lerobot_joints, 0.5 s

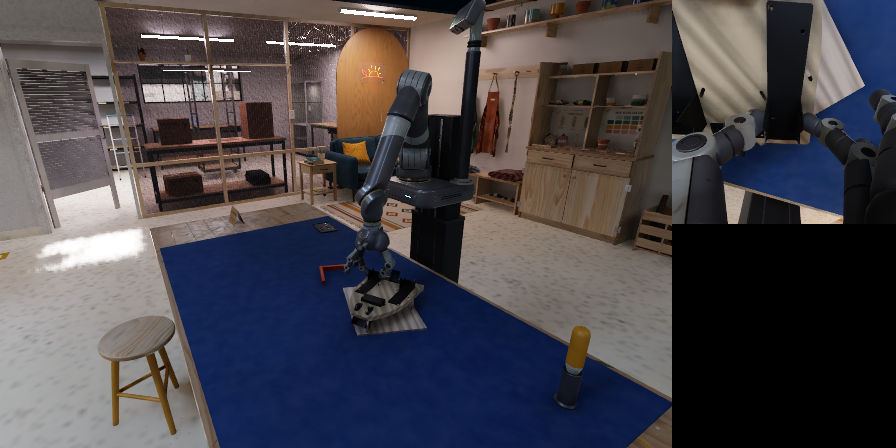R joints -48 42 -18 115 13 39 66, 439 242 100, -10 -5 -99, 45 -89 0, 34, tips 0 -30 176, 30 95 176, 0 27 177, -30 95 176. Torso joints 819. Base. Camera 1134 1188 690, -47 -82 -33, -86 50 -2
{"j1.pos": -47.7, "j2.pos": 41.7, "j3.pos": -18.1, "j4.pos": 115.0, "j5.pos": 13.1, "j6.pos": 38.9, "j7.pos": 66.4, "grip.pos": 22, "thumb_x.pos": 0.0, "thumb_y.pos": -30.4, "thumb_z.pos": 175.7, "index_x.pos": 30.3, "index_y.pos": 95.2, "index_z.pos": 176.0, "middle_x.pos": 0.0, "middle_y.pos": 27.1, "middle_z.pos": 177.5, "ring_x.pos": -30.3, "ring_y.pos": 95.3, "ring_z.pos": 175.7, "t1.pos": 819.3, "forward.pos": 0.0, "left.pos": 0.0, "turn_left.pos": 0.0}

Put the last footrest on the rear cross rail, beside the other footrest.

{"j1.pos": -47.7, "j2.pos": 42.1, "j3.pos": -18.1, "j4.pos": 114.9, "j5.pos": 13.1, "j6.pos": 38.7, "j7.pos": 66.5, "grip.pos": 13, "thumb_x.pos": 0.0, "thumb_y.pos": -20.7, "thumb_z.pos": 173.1, "index_x.pos": 30.3, "index_y.pos": 95.4, "index_z.pos": 176.0, "middle_x.pos": 0.0, "middle_y.pos": 12.5, "middle_z.pos": 173.5, "ring_x.pos": -30.3, "ring_y.pos": 95.4, "ring_z.pos": 175.7, "t1.pos": 819.3, "forward.pos": 0.0, "left.pos": 0.0, "turn_left.pos": 0.0}
